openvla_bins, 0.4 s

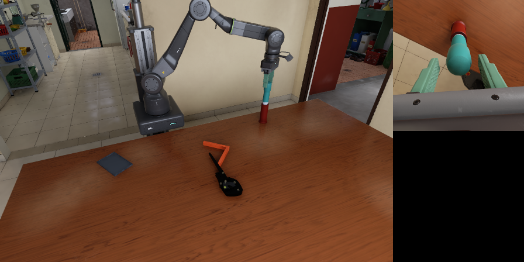R 367 -247 1212, 3 83 55, -59 46 -66, 57. Base. Camera 703, -4 -84 -55

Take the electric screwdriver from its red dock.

129 155 146 128 128 127 130 128 128 128
